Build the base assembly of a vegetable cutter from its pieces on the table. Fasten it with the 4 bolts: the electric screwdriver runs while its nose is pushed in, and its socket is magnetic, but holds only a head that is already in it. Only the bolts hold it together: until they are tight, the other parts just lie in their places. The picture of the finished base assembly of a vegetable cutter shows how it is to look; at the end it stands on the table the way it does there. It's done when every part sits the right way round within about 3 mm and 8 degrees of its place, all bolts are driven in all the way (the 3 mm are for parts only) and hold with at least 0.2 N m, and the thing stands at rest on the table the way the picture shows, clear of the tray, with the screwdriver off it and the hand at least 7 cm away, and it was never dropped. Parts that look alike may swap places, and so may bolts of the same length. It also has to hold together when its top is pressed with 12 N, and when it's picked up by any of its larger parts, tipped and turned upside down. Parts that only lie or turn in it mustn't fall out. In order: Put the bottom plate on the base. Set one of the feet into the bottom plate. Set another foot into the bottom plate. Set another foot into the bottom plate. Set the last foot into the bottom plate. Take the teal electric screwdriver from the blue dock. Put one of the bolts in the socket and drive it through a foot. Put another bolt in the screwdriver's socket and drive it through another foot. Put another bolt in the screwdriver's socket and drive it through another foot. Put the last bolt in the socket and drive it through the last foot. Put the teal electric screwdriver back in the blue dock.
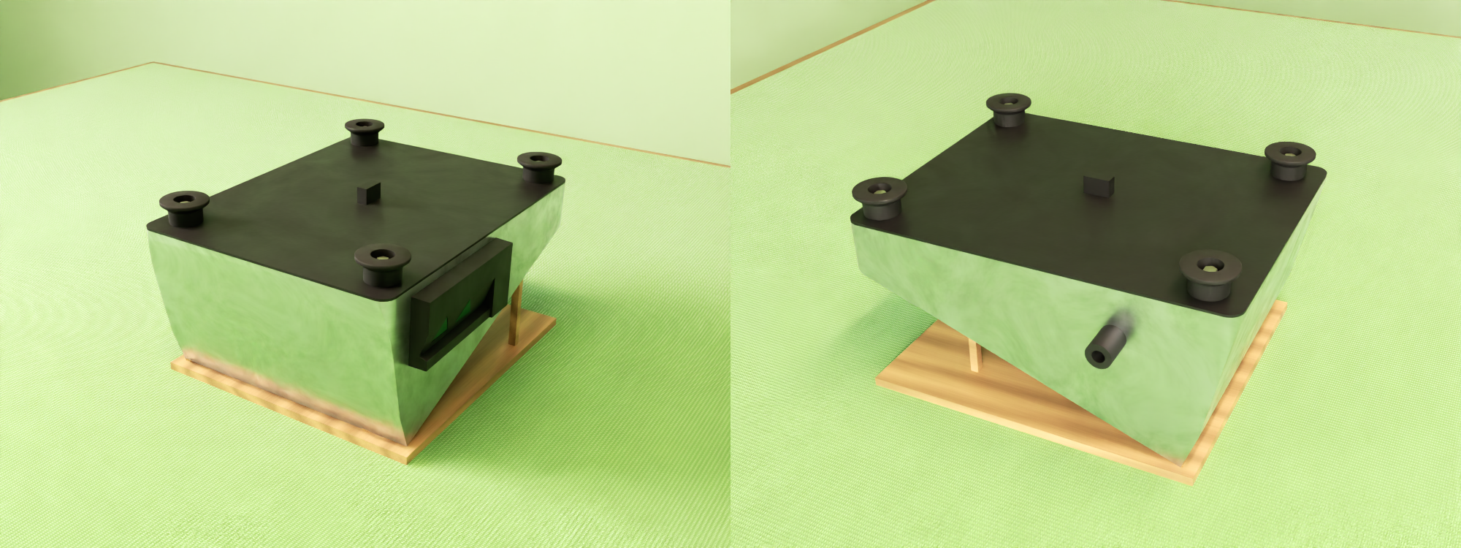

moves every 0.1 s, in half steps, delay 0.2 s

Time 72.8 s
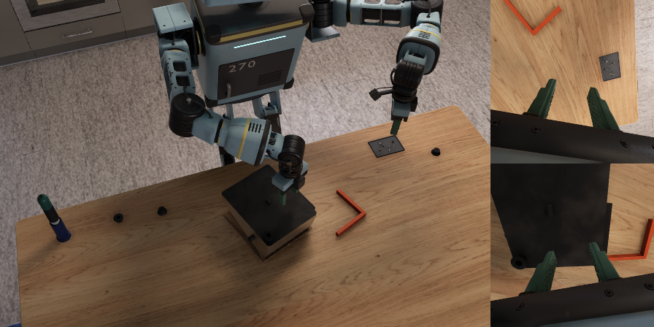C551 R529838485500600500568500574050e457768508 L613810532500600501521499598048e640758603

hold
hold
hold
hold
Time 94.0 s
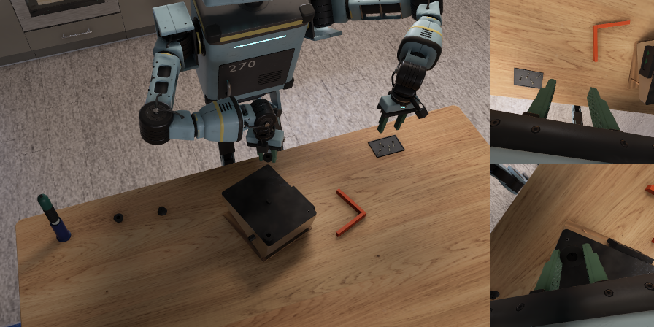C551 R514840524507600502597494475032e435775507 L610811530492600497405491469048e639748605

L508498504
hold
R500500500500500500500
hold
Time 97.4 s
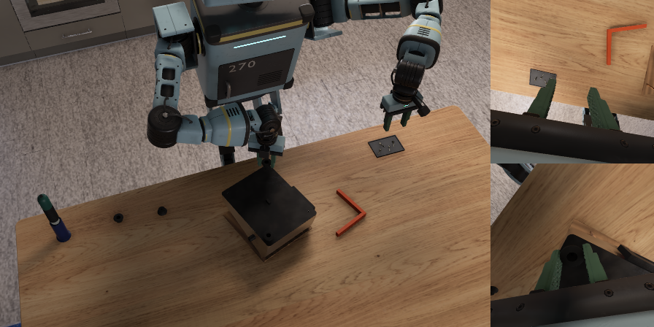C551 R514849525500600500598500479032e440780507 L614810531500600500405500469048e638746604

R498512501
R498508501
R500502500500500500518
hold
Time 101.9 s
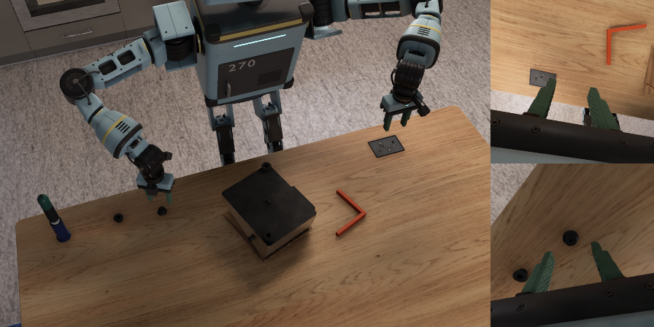C551 R424867504500600500598500479056e371777547 L613810531500600500405500469048e638746604

R499502498
hold
hold
hold
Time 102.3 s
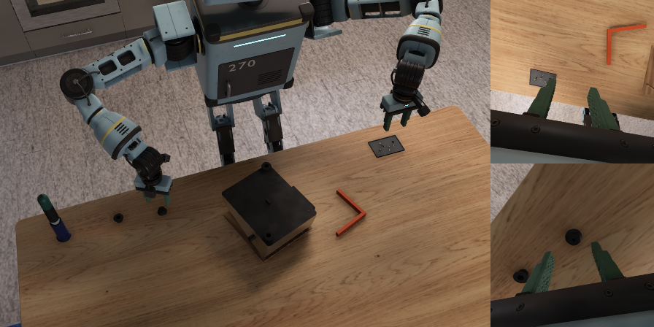C551 R423869503500600500598500479056e371777547 L614810531500600500405500469048e638746604

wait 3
R500510500
R501528502
R504542502
R503542500e512508480
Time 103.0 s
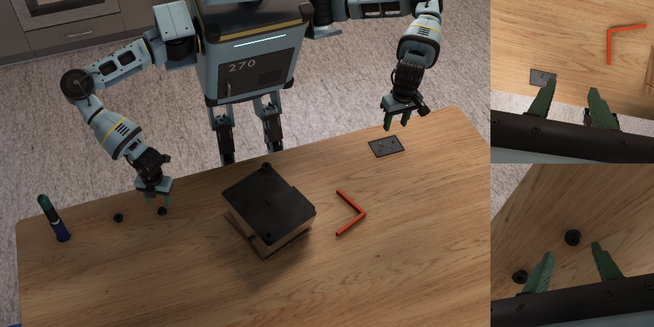C551 R423871503500600500598500479056e371778547 L614810531500600500405500469048e638746604

R500536500
R500528500
R501520502
R500516500
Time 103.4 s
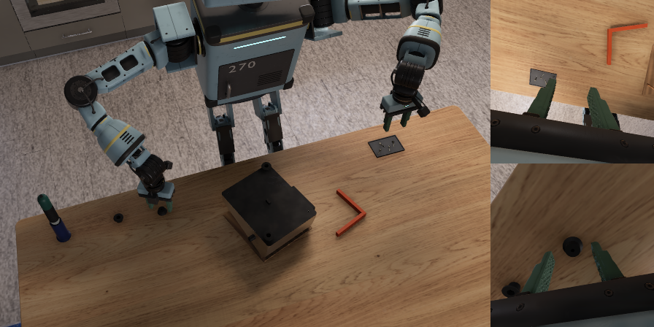C551 R423879504500600500598500479056e374780543 L614811531500600500405500469048e638747604

R500510500
hold
hold
hold
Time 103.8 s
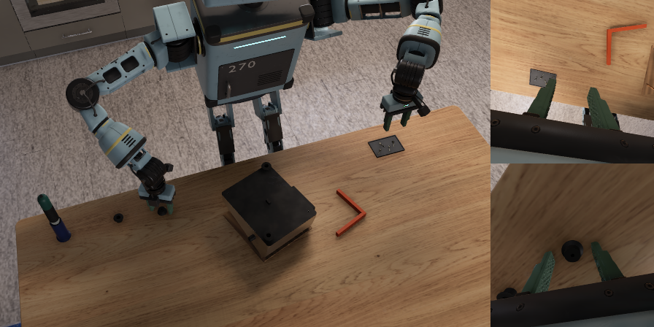C551 R423882504500600500598500479056e375781542 L614810531500600500405500469048e638747604

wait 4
R500500500500500500460
R500500500500500500460
R500500500500500500460
R500500500500500500460
hold
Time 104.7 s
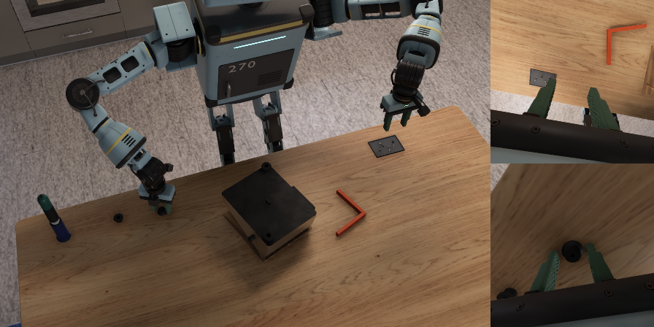C551 R423882504500600500598500479034e375781542 L614810531500600500405500469048e638747604

hold
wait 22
L500500500500500500508
R503484500 L477506493496500514500
R506460501500502497500 L444516481489500534500e506516501
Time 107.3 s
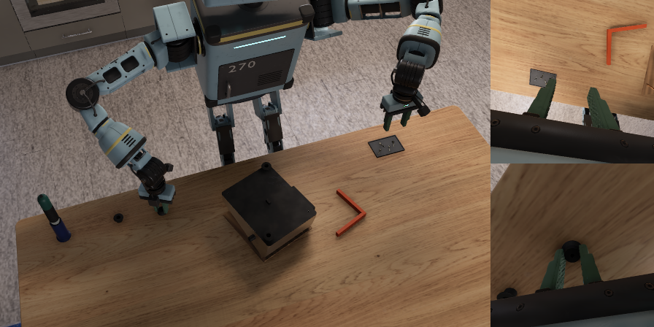C551 R423882504500600500598500479022e375781542 L614810531500600500405500469048e638747604

R520440499503506490500 L419522472484500548500
R537430501506512482500 L401524466480500559500
R552424502511518476500 L393526465480500565500
R564420503515522470500 L393524465478500566500
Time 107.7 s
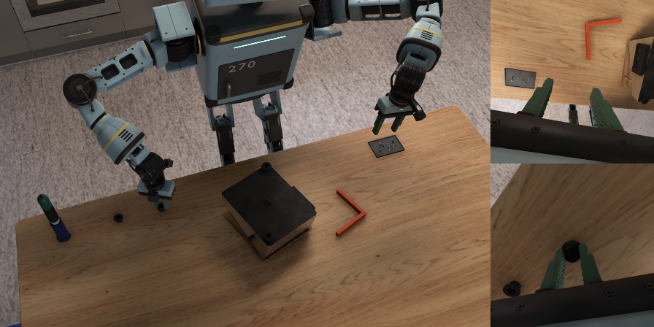C551 R427872504505600500597495475022e372778545 L600814527474596491409472471056e640753604

R568416502517524466500 L395522464477500567500
R568414502518524465500 L396520465477500567500e500572484
R568414502520522467500 L399518465478500566500
R571416503521522468500 L402516463477498564500
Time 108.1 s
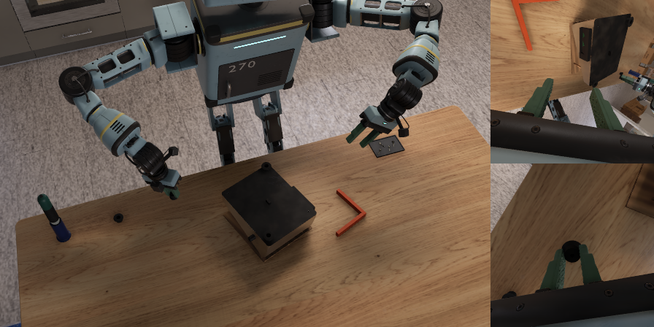C551 R438857504525597507590480460022e370776547 L579818520436574480429433478056e641764602

R579424503525522467500 L406518465478498563500
R587432503527522466500 L414516469480498562500
R594446502527520466500e521498468 L432512475484498551500
R599460503530520466500 L451508483487498536500
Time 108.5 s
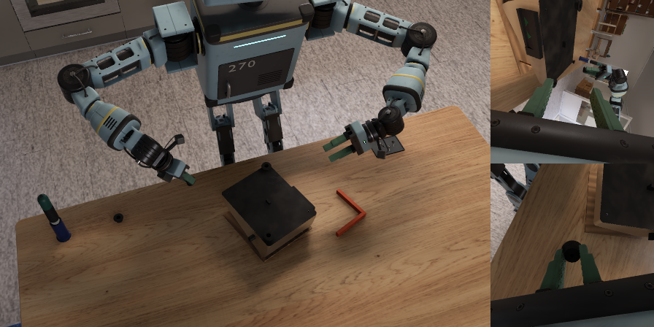C551 R454838505550585515574467442022e371774546 L558822513410533472468406490056e638784597

R604474502531518468500 L469504489492498522500
R605486501529518469500 L481502492494500515500
R607492500528516470500 L489502496
R607494502530514471500 L496502498500500503500
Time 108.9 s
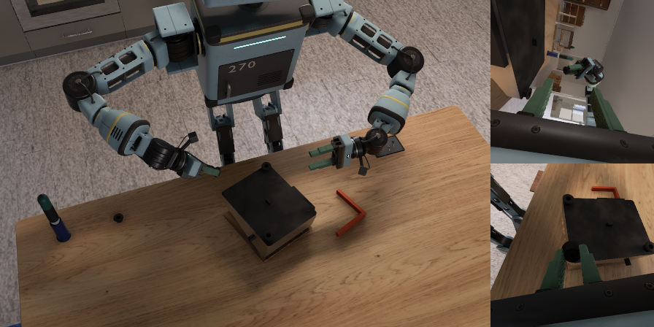C551 R476829505571566523556466425022e377775537 L546824509405504469496400499056e631802593

R607494502532512472500 L498500501
R605494501532510472500
R605492501532510472500e563584476
R604492502533508471500e568604489
